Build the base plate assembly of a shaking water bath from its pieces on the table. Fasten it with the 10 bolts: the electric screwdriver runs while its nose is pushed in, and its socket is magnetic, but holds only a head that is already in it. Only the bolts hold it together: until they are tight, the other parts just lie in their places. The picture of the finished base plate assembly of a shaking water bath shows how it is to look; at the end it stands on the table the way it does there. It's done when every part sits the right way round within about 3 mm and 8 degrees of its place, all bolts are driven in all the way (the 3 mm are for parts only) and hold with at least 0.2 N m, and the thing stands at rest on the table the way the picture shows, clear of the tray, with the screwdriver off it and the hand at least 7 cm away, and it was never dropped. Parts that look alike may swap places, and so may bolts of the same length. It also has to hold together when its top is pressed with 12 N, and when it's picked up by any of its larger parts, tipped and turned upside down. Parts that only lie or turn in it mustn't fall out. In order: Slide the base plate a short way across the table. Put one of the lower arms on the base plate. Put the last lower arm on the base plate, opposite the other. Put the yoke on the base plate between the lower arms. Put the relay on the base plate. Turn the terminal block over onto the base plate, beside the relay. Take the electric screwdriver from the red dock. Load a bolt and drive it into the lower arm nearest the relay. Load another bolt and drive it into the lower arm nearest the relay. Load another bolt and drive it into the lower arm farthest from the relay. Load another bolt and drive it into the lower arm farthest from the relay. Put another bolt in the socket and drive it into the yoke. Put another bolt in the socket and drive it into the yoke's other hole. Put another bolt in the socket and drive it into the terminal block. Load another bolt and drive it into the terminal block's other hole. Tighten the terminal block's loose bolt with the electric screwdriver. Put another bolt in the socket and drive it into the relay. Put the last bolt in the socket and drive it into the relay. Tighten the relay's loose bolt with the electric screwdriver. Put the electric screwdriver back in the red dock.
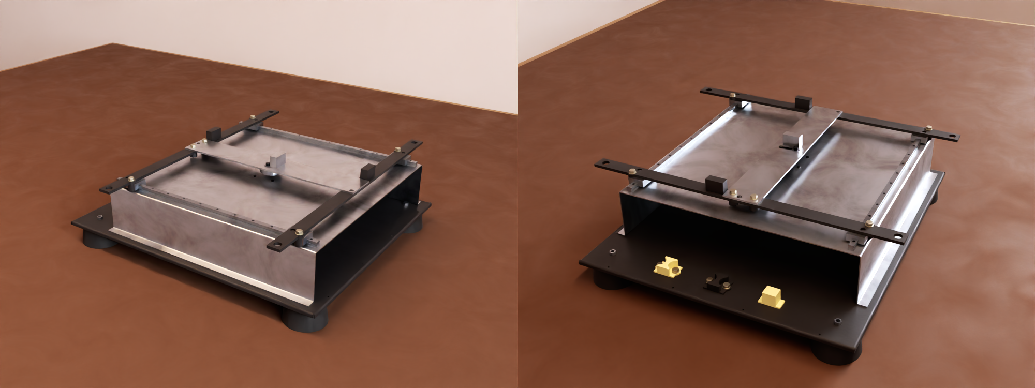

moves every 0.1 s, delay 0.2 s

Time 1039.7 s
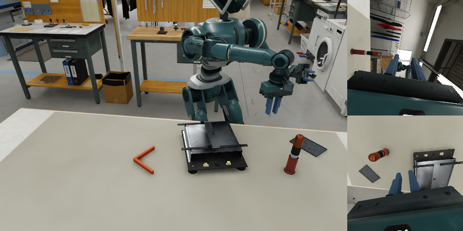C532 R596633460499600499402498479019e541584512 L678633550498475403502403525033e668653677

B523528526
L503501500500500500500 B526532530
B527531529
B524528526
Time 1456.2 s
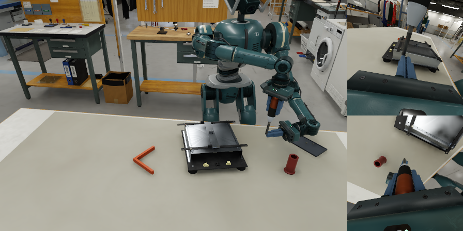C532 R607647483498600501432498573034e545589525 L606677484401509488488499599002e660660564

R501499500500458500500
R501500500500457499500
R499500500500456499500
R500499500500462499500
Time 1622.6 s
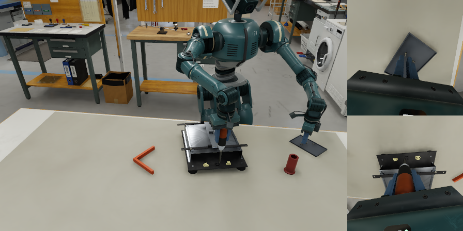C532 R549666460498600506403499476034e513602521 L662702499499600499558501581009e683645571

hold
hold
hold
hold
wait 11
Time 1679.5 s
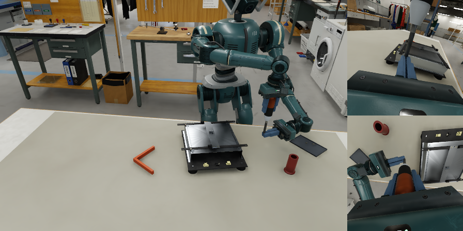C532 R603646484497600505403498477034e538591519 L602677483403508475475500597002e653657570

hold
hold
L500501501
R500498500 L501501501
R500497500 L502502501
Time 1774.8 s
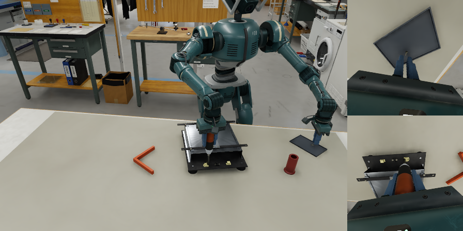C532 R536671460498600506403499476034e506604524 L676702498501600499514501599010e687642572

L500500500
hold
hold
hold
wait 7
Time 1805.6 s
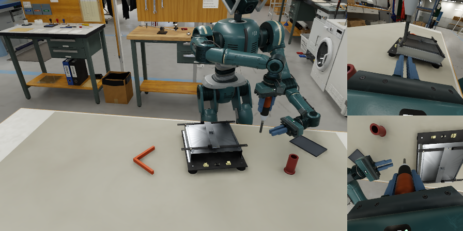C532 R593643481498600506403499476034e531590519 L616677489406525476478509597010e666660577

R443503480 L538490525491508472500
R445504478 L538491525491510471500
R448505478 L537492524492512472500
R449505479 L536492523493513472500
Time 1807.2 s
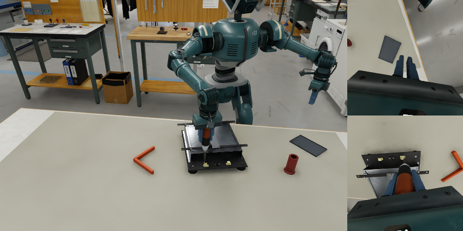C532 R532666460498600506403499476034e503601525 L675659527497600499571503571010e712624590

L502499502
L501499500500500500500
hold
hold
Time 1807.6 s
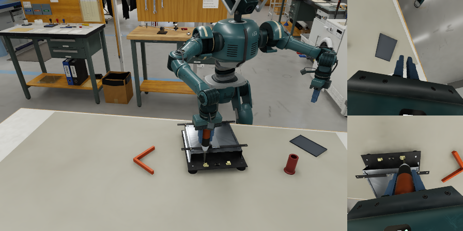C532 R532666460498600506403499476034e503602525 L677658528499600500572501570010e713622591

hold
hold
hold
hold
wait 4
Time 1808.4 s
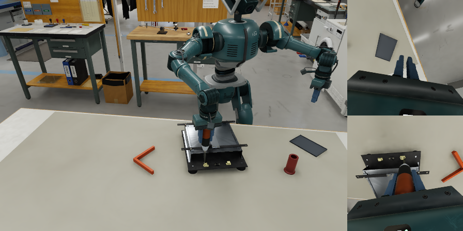C532 R532666460498600506403499476034e503602525 L677658528499600500572501570010e713622591

hold
hold
hold
hold
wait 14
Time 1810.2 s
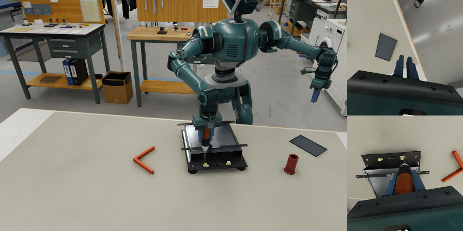C532 R532666460498600506403499476034e503602525 L677658528499600500572501570010e713622591

hold
hold
hold
hold
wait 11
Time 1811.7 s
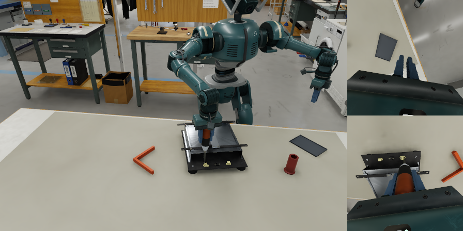C532 R532666460498600506403499476034e503602525 L677658528499600500572501570010e713622591

hold
hold
hold
hold
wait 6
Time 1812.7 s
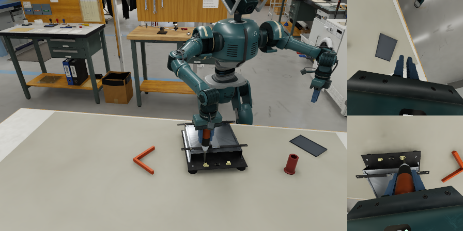C532 R532666460498600506403499476034e503602525 L677658528499600500572501570010e713622591

R500500500
R500502499
R501504499
R501505499
R501504499
R500503499
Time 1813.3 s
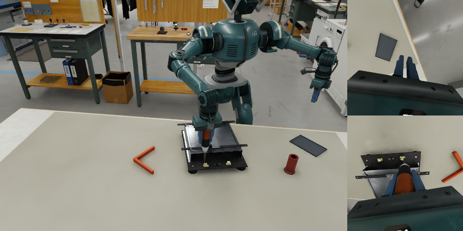C532 R532668459498600506403499476034e504602524 L677658528499600500572501570010e713622591

R500502500
R499501500
R499500500
R499500500
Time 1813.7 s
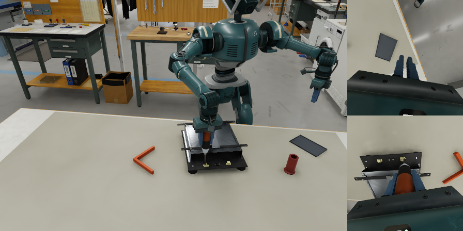C532 R532669459498600506403499476034e504603524 L677658528499600500572501570010e713622591

R500500501
hold
hold
hold
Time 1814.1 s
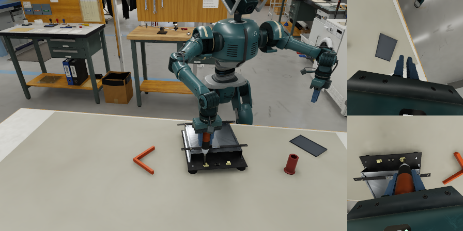C532 R532670459498600506403499476034e504603524 L677658528499600500572501570010e713622591

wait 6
R501499499
R501500499
hold
R500500501
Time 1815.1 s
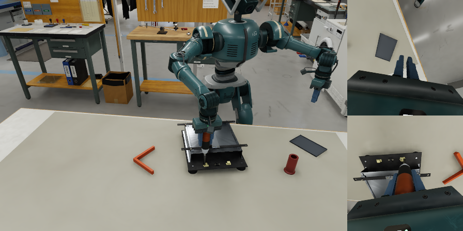C532 R532670459498600506403499476034e504603524 L677658528499600500572501570010e713622591

hold
hold
R499500500
hold
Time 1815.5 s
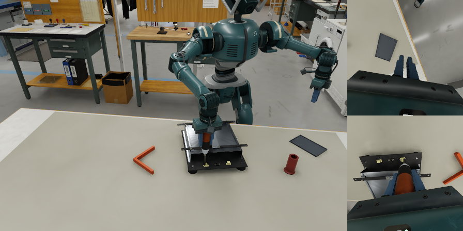C532 R532670459498600506403499476034e504604524 L677658528499600500572501570010e713622591

R500500500
hold
hold
hold
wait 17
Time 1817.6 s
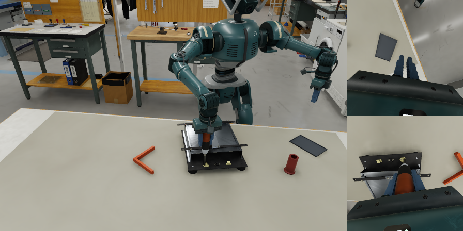C532 R532671459498600506403499476034e504604524 L677658528499600500572501570010e713622591

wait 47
R500501500
R500502500
R500503500
R500505500
R500505500
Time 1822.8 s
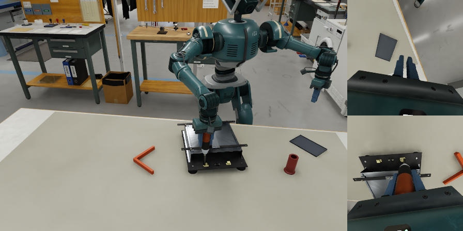C532 R532671459498600506403499476034e504604524 L677658528499600499572501570010e713622591

hold
R500504500
hold
hold
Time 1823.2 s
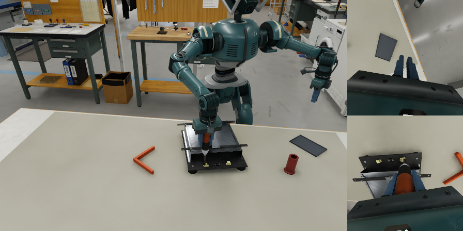C532 R532671459498600506403499476034e504604524 L677658528499600499572501570010e713622591

R500505500
hold
hold
hold
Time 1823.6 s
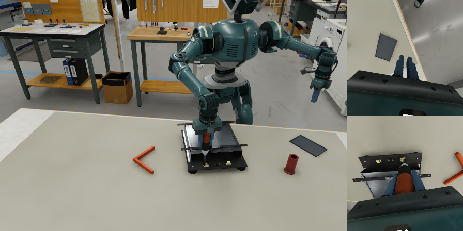C532 R532671459498600506403499476034e504604524 L677658528499600499572501570010e713622591

hold
R500505500
hold
hold
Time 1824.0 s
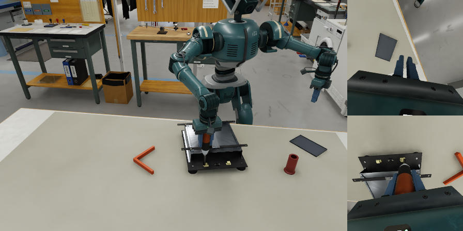C532 R532672459498600506403499476034e504604524 L677658528499600499572501570010e713622591

hold
hold
hold
hold
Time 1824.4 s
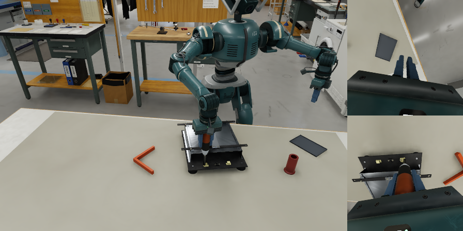C532 R532672459498600506403499476034e504604524 L677658528499600499572501570010e713622591

hold
hold
R500504500
hold
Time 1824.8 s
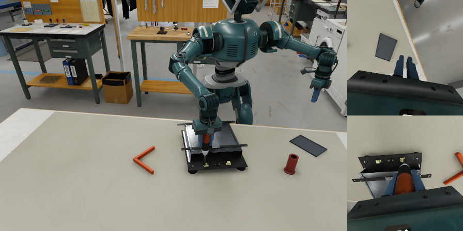C532 R532672459498600506403499476034e504604524 L677658528499600499572501570010e713622591

R500505500
hold
hold
hold
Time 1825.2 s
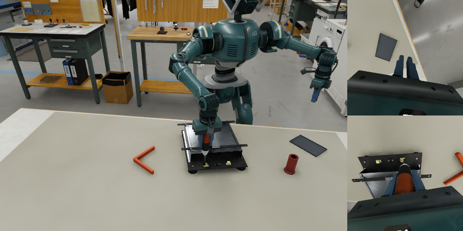C532 R532672459498600506403499476034e504604524 L677658528499600499572501570010e713622591

hold
hold
hold
hold
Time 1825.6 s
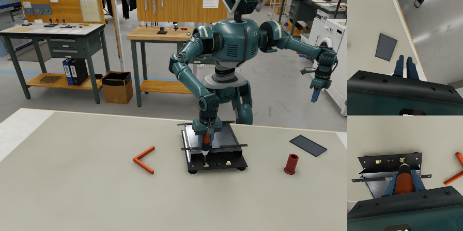C532 R532672459498600506403499476034e504605524 L677658528499600499572501570010e713622591

R499504500
hold
R500504500
R500504500
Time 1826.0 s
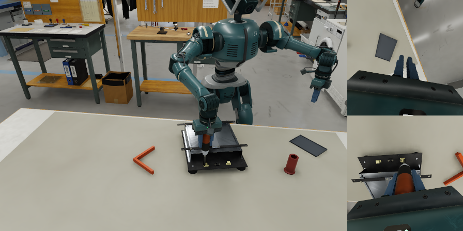C532 R532672459498600506403499475034e504605524 L677658528499600499572501570010e713622591

hold
hold
hold
hold
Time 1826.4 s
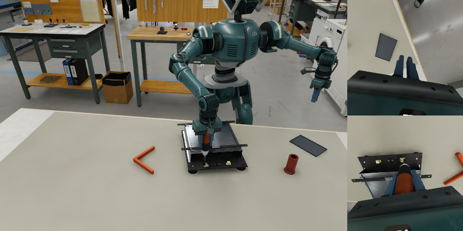C532 R532672459498600506403499476034e504605524 L677658528499600499572501570010e713622591

hold
hold
R500501500
R500498501
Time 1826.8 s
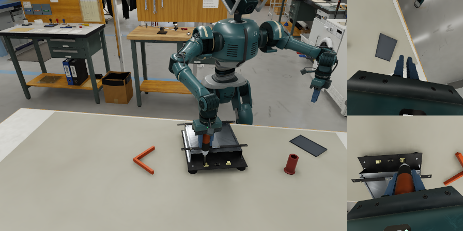C532 R532672459498600506403499476034e504605524 L677658528499600499572501570010e713622591

R500494501
R500490501
R502486501
R505487501 L500500501
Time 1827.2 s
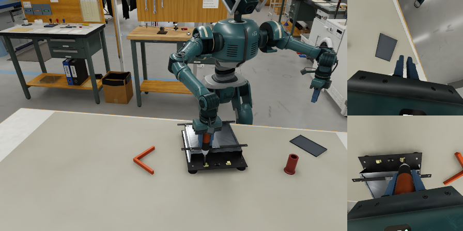C532 R532671459498600506403499476034e504604525 L677659528499600500572501570010e713622591

R508493500
R510497500
R509500500
R506502501
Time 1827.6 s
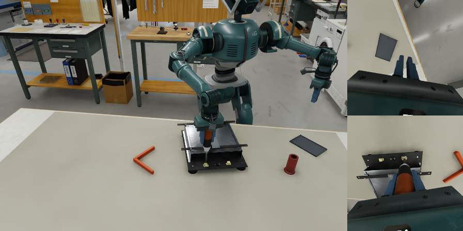C532 R534668460498600506403499476034e504602524 L677659528499600500572501570010e713622591

R502503500
R501503500
R500502500
R500502500
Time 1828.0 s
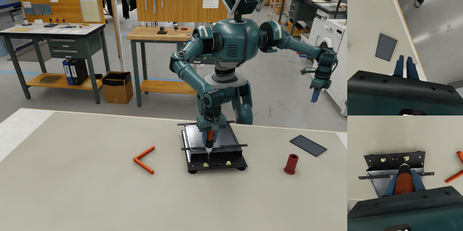C532 R536669460498600506403499476034e505603524 L677659528499600500572501570010e713622591

R500502500
hold
R500501501
hold
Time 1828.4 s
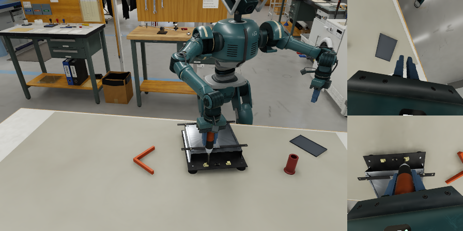C532 R536670460498600506403499476034e505603524 L677659528499600500572501570010e713622591

R499501500
hold
hold
hold
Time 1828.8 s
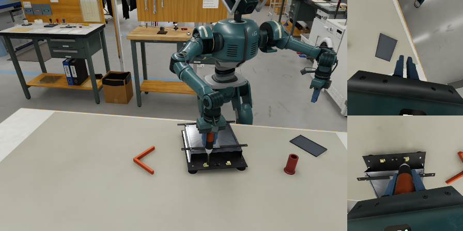C532 R536671460498600506403499476034e505604524 L677659528499600500572501570010e713622591

hold
hold
hold
hold
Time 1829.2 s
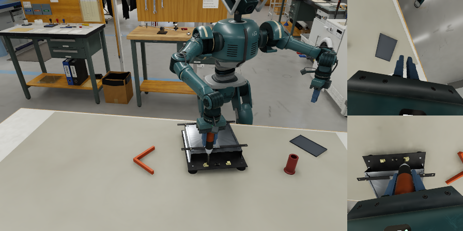C532 R536671460498600506403499476034e505604524 L677659528499600500572501570010e713622591

hold
hold
hold
hold
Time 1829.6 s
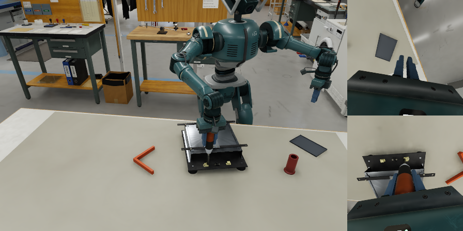C532 R536671460498600506403499476034e505604524 L677659528499600500572501570010e713622591

hold
hold
hold
hold
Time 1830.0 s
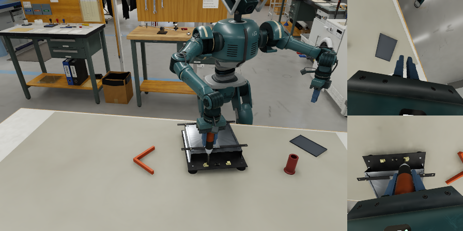C532 R536671460498600506403499476034e505604524 L677659528499600500572501570010e713622591

hold
hold
hold
hold
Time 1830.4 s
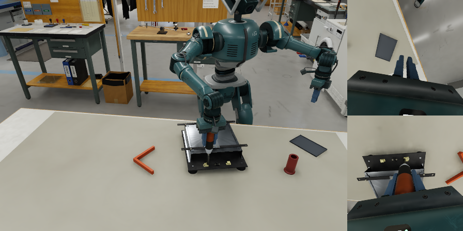C532 R536671460498600506403499476034e505604524 L677659528499600500572501570010e713622591

hold
hold
hold
hold
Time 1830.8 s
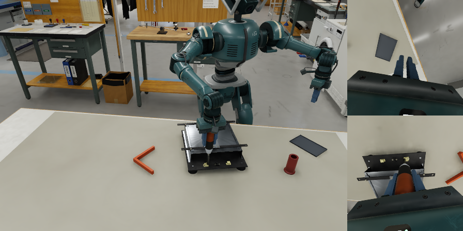C532 R536671460498600506403499476034e505604524 L677659528499600500572501570010e713622591

hold
hold
hold
hold
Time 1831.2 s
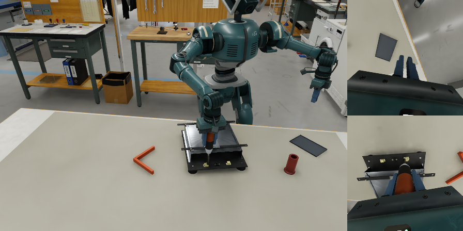C532 R536671460498600506403499476034e505604524 L677659528499600500572501570010e713622591

hold
hold
hold
hold
